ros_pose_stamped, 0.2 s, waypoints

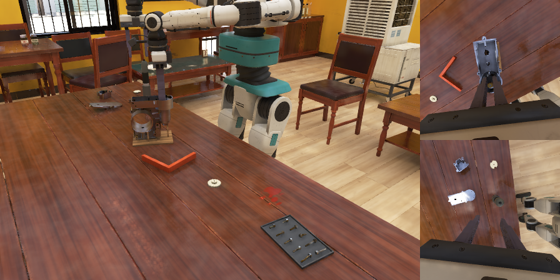R 481 -239 256, 0 0 -100, -94 34 0, 60. L 557 122 173, -2 1 -100, -41 -91 0, 16. Base. Camera 1066 1151 553, -52 -73 -44, -82 57 1
right_pose: {position: {x: 0.4810, y: -0.2391, z: 0.2564}, orientation: {x: 0.573, y: -0.819, z: 0.002, w: 0.000}}
right_gripper: {position: 0.0603}
left_pose: {position: {x: 0.5566, y: 0.1217, z: 0.1733}, orientation: {x: -0.977, y: 0.211, z: 0.008, w: 0.003}}
left_gripper: {position: 0.0159}
base: {forward: 0.0000, left: 0.0000, turn_left: 0.000}

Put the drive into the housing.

right_pose: {position: {x: 0.4806, y: -0.2393, z: 0.2565}, orientation: {x: 0.573, y: -0.819, z: 0.002, w: 0.000}}
left_pose: {position: {x: 0.5560, y: 0.1209, z: 0.1703}, orientation: {x: -0.977, y: 0.211, z: 0.008, w: 0.003}}
left_gripper: {position: 0.0082}
